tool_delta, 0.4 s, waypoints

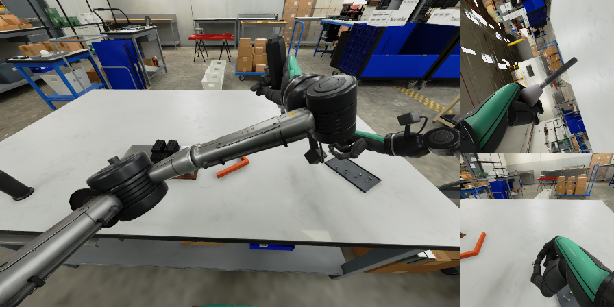R 326 352 367, -65 76 2, 3 -1 100, 0, tips 17 39 106, 19 52 108, 7 43 70, -10 41 63, -22 39 57. L 67 147 379, -67 29 68, -67 16 -73, 0, tips 16 -62 116, 22 -47 118, 5 -32 116, -10 -37 75, -23 -36 72. Base. Head 2 29. Camera 430, 0 69 72, 100 1 0

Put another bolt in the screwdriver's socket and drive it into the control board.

R541499518509532492500t500501499i500499499m500500500r500500500l500500500 L499500499500501500501t509488493i497511494m500501499r500498491l501497487 B500500500
